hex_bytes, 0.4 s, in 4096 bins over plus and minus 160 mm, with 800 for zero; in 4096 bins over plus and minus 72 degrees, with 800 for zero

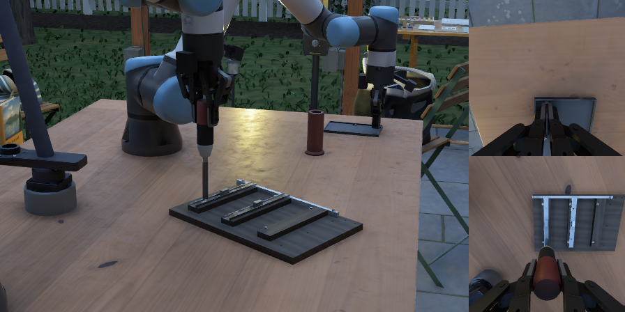R -53 358 1360, 2 100 1, 72 -1 -69, 31. L 385 535 1960, -1 100 1, -30 0 -95, 2. Camera 1324, 0 31 95, 100 0 0

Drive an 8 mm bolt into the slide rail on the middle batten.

800800800800800800E21800800800800800800FFF
